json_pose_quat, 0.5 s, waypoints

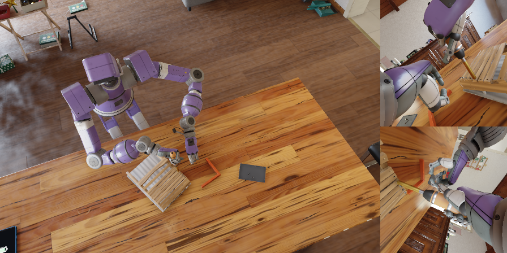R 587 57 964, 94 -9 -34, 8 100 -5, 0, tips 66 96 78, 21 31 75, 5 28 62, -11 27 53. L 556 154 867, 41 -19 -89, -81 38 -45, 3, tips 17 -34 106, 18 -60 108, 6 -43 74, -10 -40 66. Base. Camera 1215 -187 2397, -47 26 -84, 57 82 -7
{"right": {"position": [0.587, 0.057, 0.964], "rotation": [0.573, 0.018, 0.818, -0.044], "gripper": 0.000, "thumb": [0.066, 0.096, 0.078], "index": [0.021, 0.031, 0.075], "middle": [0.005, 0.028, 0.062], "ring": [-0.011, 0.027, 0.053]}, "left": {"position": [0.556, 0.154, 0.867], "rotation": [0.126, -0.521, 0.822, -0.195], "gripper": 0.003, "thumb": [0.017, -0.034, 0.106], "index": [0.018, -0.060, 0.108], "middle": [0.006, -0.043, 0.074], "ring": [-0.010, -0.040, 0.066]}, "base": [0.000, 0.000, 0.000]}

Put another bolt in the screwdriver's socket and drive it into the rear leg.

{"right": {"position": [0.596, 0.054, 0.962], "rotation": [0.548, 0.018, 0.835, -0.044], "thumb": [0.064, 0.095, 0.080], "index": [0.021, 0.031, 0.069], "middle": [0.006, 0.030, 0.059], "ring": [-0.011, 0.030, 0.050]}, "left": {"thumb": [0.018, -0.033, 0.106], "ring": [-0.010, -0.040, 0.065]}}
